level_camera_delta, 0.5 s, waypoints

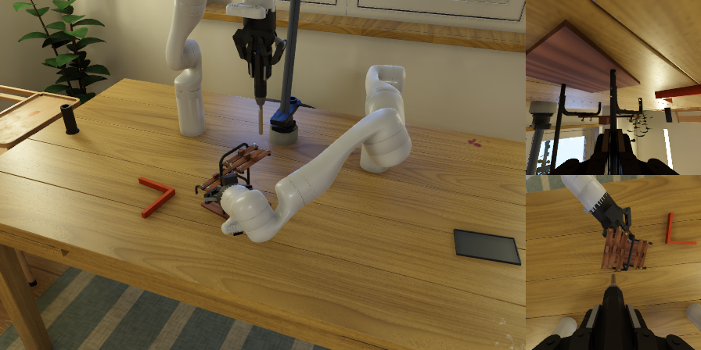R -11 414 1057, 0 100 0, -88 0 47, 30. L -110 718 977, -30 42 86, -95 -1 -32, 6. Camera 814, 0 57 82, 100 1 0

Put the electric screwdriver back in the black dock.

R410499555500544499470 L501509501499500500494
